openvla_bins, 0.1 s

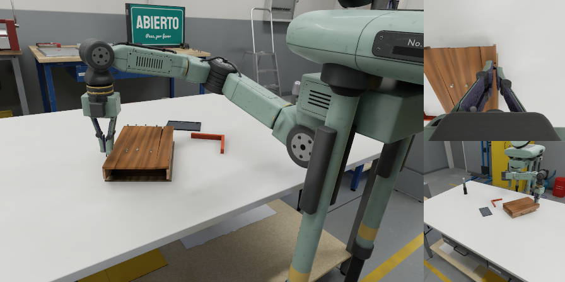R -291 14 812, -5 91 41, -100 -3 -6, 5. Base. Camera 460, 5 -91 -40

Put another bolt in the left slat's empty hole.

127 129 128 128 128 128 13 128 128 128
